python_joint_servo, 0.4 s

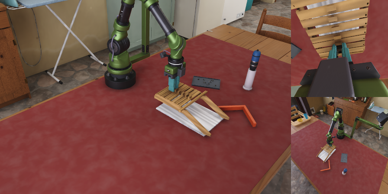R joints -13 13 -5 121 -13 54 -9, 334 50 97, 0 -1 -100, 5 -100 1, 17. Camera 985 -755 771, -59 56 -58, 69 73 1
arm.servo_j([-0.231, 0.226, -0.088, 2.119, -0.224, 0.934, -0.160])
arm.gripper.move(0.017)

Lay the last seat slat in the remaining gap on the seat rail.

arm.servo_j([-0.230, 0.229, -0.088, 2.119, -0.221, 0.929, -0.160])
arm.gripper.move(0.032)
